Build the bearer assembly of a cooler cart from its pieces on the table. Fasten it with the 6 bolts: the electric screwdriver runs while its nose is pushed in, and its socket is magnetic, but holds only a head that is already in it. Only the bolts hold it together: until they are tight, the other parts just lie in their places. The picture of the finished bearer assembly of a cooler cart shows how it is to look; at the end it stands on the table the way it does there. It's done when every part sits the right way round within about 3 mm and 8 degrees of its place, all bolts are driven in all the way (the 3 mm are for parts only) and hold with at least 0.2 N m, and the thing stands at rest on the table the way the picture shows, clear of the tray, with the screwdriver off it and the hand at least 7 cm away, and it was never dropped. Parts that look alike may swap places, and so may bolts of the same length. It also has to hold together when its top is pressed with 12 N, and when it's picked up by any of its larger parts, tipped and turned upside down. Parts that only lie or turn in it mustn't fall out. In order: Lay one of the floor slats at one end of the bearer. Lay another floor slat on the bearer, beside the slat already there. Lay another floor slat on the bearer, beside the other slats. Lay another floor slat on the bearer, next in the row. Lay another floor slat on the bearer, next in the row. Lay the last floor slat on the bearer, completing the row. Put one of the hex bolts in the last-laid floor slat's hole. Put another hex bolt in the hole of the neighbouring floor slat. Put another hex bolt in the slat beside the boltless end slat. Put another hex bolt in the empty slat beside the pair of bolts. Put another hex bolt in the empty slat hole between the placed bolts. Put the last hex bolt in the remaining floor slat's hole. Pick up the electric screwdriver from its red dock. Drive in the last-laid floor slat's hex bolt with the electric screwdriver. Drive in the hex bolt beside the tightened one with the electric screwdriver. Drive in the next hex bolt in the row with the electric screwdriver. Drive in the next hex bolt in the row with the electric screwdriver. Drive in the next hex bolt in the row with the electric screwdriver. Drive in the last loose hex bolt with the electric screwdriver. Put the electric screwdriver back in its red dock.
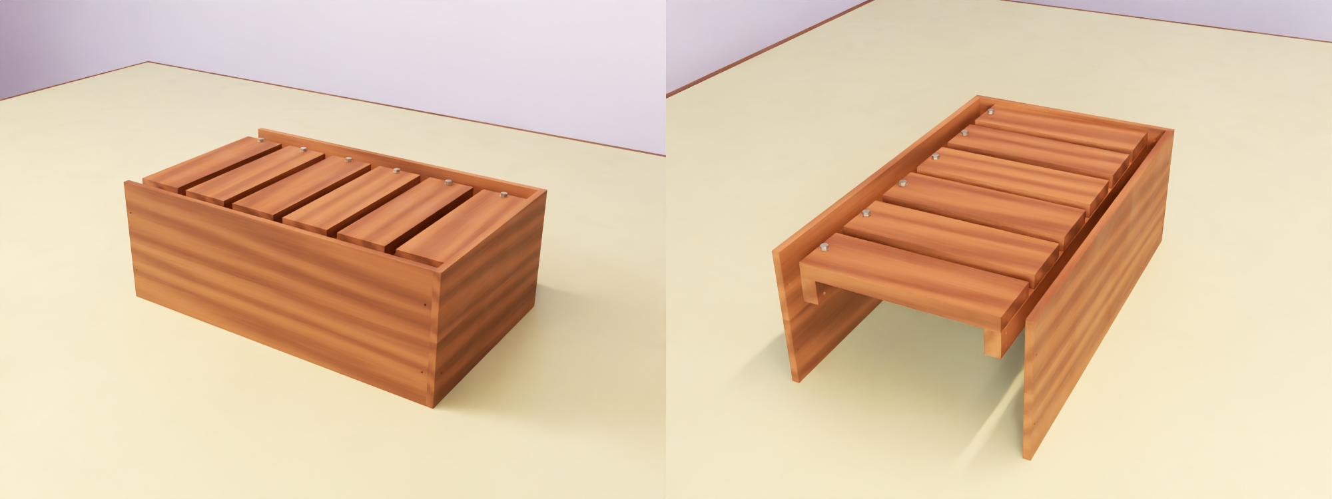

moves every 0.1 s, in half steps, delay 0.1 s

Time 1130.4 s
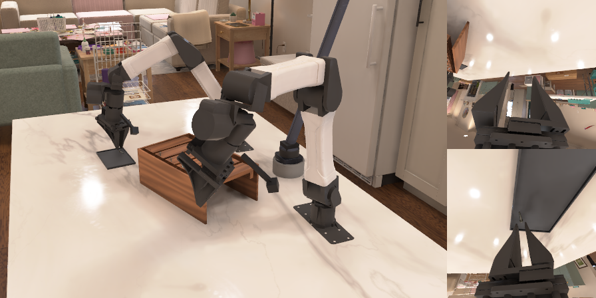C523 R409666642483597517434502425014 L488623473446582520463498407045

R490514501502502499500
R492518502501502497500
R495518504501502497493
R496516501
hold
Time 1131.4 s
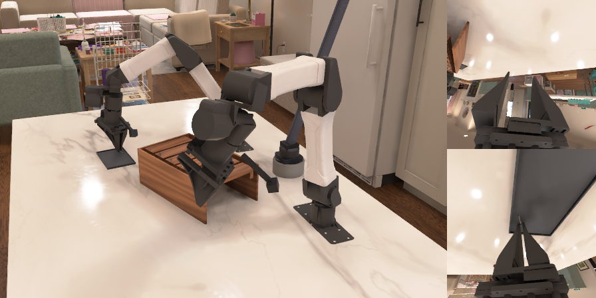C523 R408668642484597517434503425006 L488623473446582520463498407045

R494512502502502499505
R494510502
R493506504502502499500
R494488502501502502500
R497474499501504502500
R501478491502520499500
R502486479504540499500
R496492461504566501500
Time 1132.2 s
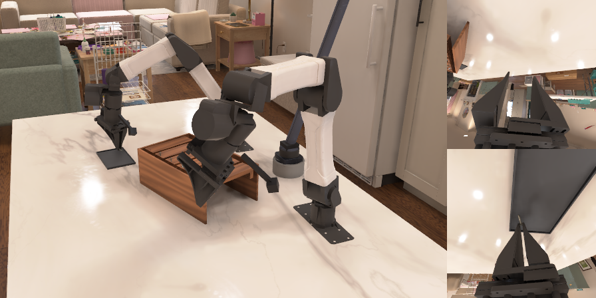C523 R409665640487597519428503431006 L488623473446582520463498407045

R495502451504584501500
R498514454504580499500
R502522466501560497500
R502530480502534499500
R503532491502514499500
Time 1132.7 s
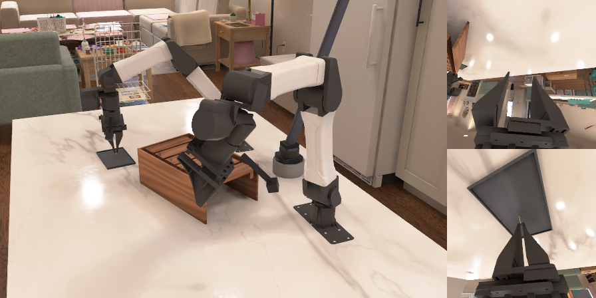C523 R408666631498597524402503481006 L488623473446582520463498407045

R508532498
R510532499502500493514
R508526500502500493510
R508524500
R508522498503500495500
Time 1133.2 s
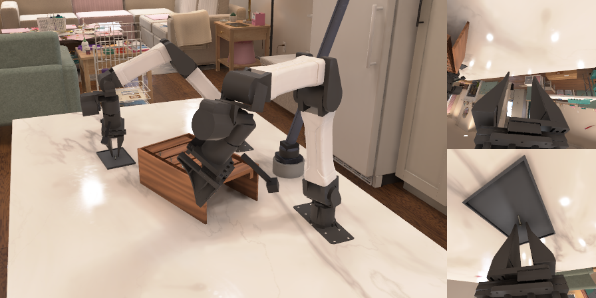C523 R408668631498597524401502484016 L488623473446582520463498407045

R504516501501500496500
R501498504497500497500
R499478504489500497500
R497474499467500494500
R496474495443502490500
R494474494429502493500
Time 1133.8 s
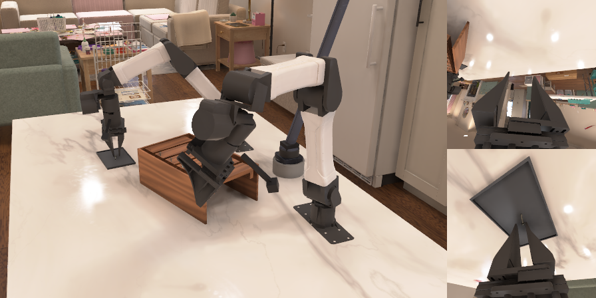C523 R408667630505600505401506484016 L488623473446582520463498407045

R495474491424502498500
R496476493434502504500
R496478495449500505500
R497482499468500506500
hold
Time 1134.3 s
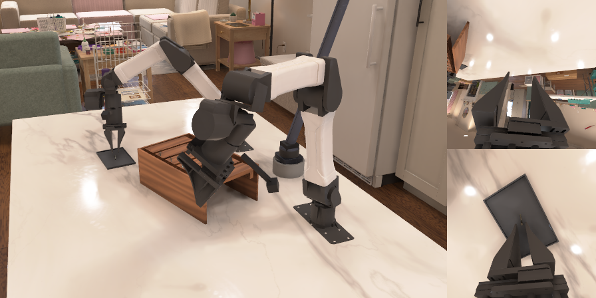C523 R408664629507591459401500484016 L488623473446582520463498407045

hold
R498490501
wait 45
R497496497497500503500
R496508493496500499500
R496514495494500495500
R497520497
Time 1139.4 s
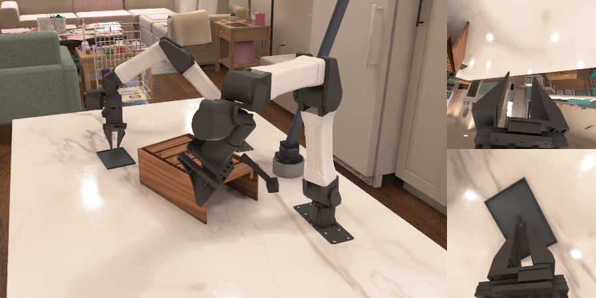C523 R408664629507590457401500485016 L488623473446582520463498407045

R497522497498500494500
R498522501
R498522501501500496500
R499522503
R497522505503500497500
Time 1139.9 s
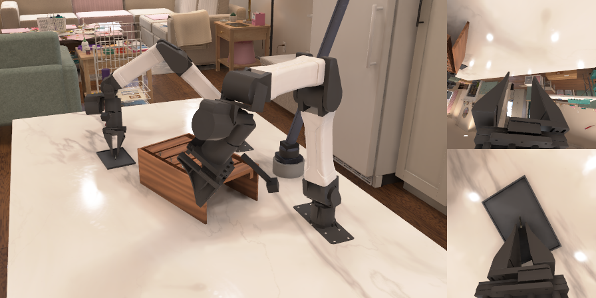C523 R408667628510589456401503485016 L488623473446582520463498407045

R499520503503498497490
hold
hold
hold
R501522504501500497500
R501518502501500497497
